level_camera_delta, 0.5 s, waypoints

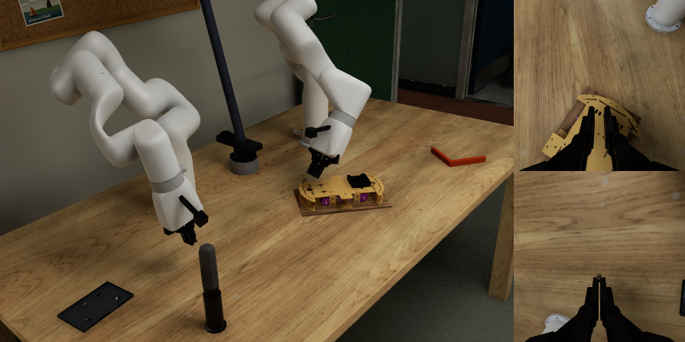R -209 705 1122, 19 98 7, -72 19 -67, 2. L 134 695 1436, -51 79 -34, -60 -4 80, 13. Camera 815, -3 44 90, 100 6 0

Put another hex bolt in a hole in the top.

R638486574488438476498 L533474422484527526500
